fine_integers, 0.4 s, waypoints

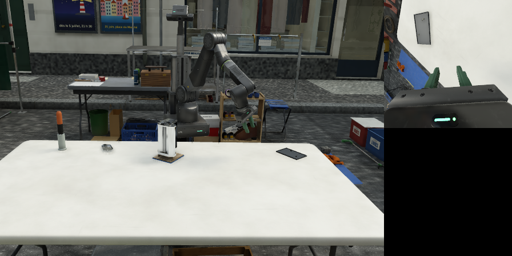R 542 239 927, -10 42 -90, 44 -79 -42, 42. Base. Camera 2240 -551 1518, -92 25 -31, 25 97 2
54203,23883,92672,-26187,-6487,-11,4220,0,0,0

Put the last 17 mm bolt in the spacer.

56378,31307,90336,-25182,-12536,-38,5220,-4,7,1
